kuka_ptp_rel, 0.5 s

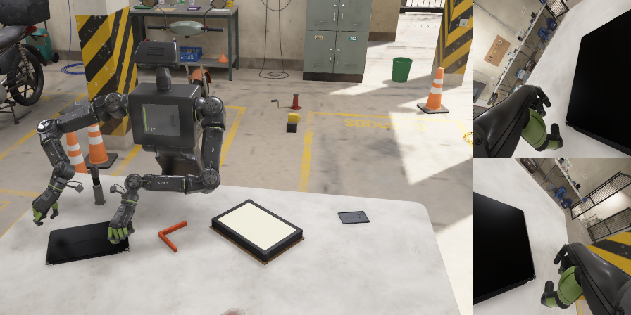R joints 42 67 -63 111 24 -72 69, 470 -392 54, 0 -22 -98, 94 -33 7, 22, tips 17 21 106, 17 74 108, 6 43 74, -10 40 66, -21 39 59. L joints 48 6 -64 87 10 -79 40, 534 -39 54, 14 18 -97, -93 36 -6, 22, tips 16 -21 107, 17 -73 108, 6 -44 74, -10 -40 66, -21 -39 60. Torso joints 402. Base. Camera 1828 622 1147, -87 -15 -47, -16 99 -1

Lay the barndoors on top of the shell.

R: PTP_REL {A1 -1.13, A2 -0.02, A3 -0.30, A4 -0.91, A5 -0.90, A6 1.09, A7 0.98}
R: GRIP(22.2)
L: PTP_REL {A1 -0.74, A2 -0.63, A3 -0.56, A4 -1.35, A5 -0.90, A6 1.64, A7 0.34}
L: GRIP(22.6)
